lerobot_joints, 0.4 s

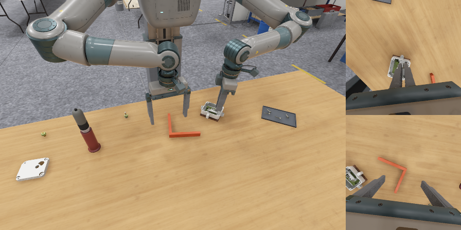R joints 73 38 -91 112 -107 85 -105, 535 -163 86, 0 0 -100, 0 -100 0, 128. L joints 68 29 -88 108 71 -85 -34, 522 77 64, -3 -5 -100, 91 -40 -1, 8. Torso joints 736. Base. Camera 1032 -314 589, -69 23 -69, 32 95 0
{"right_j1.pos": 73.4, "right_j2.pos": 38.0, "right_j3.pos": -91.0, "right_j4.pos": 111.9, "right_j5.pos": -106.5, "right_j6.pos": 84.6, "right_j7.pos": -105.2, "right_grip.pos": 100, "left_j1.pos": 68.2, "left_j2.pos": 28.6, "left_j3.pos": -87.9, "left_j4.pos": 108.1, "left_j5.pos": 71.3, "left_j6.pos": -85.4, "left_j7.pos": -34.4, "left_grip.pos": 6, "t1.pos": 736.5, "forward.pos": 0.0, "left.pos": 0.0, "turn_left.pos": 0.0}

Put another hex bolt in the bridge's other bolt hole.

{"right_j1.pos": 73.4, "right_j2.pos": 38.0, "right_j3.pos": -91.0, "right_j4.pos": 111.8, "right_j5.pos": -106.4, "right_j6.pos": 84.6, "right_j7.pos": -105.3, "right_grip.pos": 100, "left_j1.pos": 68.0, "left_j2.pos": 28.5, "left_j3.pos": -88.1, "left_j4.pos": 107.8, "left_j5.pos": 71.0, "left_j6.pos": -85.1, "left_j7.pos": -35.1, "left_grip.pos": 0, "t1.pos": 736.5, "forward.pos": 0.0, "left.pos": 0.0, "turn_left.pos": 0.0}
